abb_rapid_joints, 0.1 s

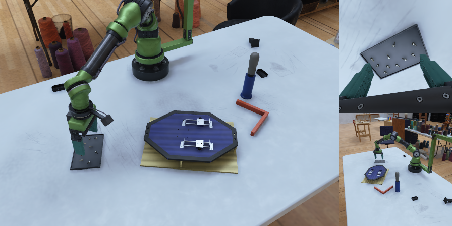R joints 27 48 -34 78 2 70 50, 329 -396 64, -6 -7 -100, 75 -67 0, 92. Camera 1015 -469 768, -64 36 -68, 49 87 -1
MoveAbsJ [27.4,48.3,-33.6,78.1,2.4,70.4,49.7], vmax, fine, tool0;
g_MoveTo 92.1;

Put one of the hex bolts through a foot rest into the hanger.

MoveAbsJ [22.8,52.2,-37.9,77.6,3.1,70.0,62.7], vmax, fine, tool0;
g_MoveTo 52.1;
